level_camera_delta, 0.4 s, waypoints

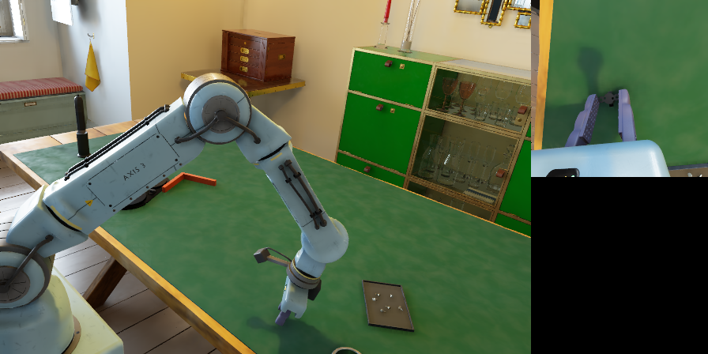R 89 614 687, -30 95 6, 17 0 99, 30. Base. Camera 640, 3 42 91, 100 -8 0

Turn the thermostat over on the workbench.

R497500500494500466470
